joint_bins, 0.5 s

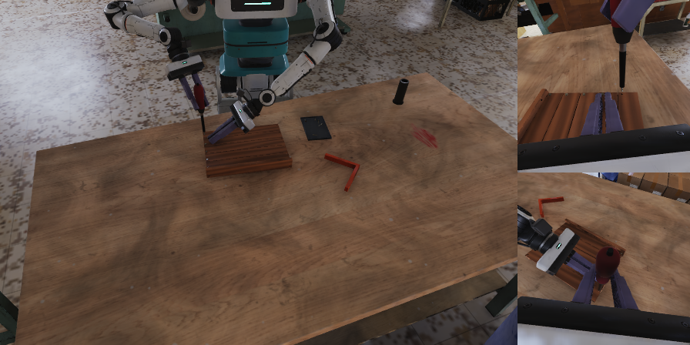R joints 36 77 -45 132 -122 50 -152, 475 -231 940, 61 35 -71, 49 -87 -1, 29. L joints 81 1 -126 71 -127 -6 38, 505 -203 805, 21 -82 -53, -97 -25 1, 7. Torso joints 357. Base. Camera 1592 -123 1693, -71 6 -70, 9 100 0

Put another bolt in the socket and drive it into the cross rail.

128 128 128 128 128 128 128 2 127 128 129 127 128 127 127 8 128 128 128 128
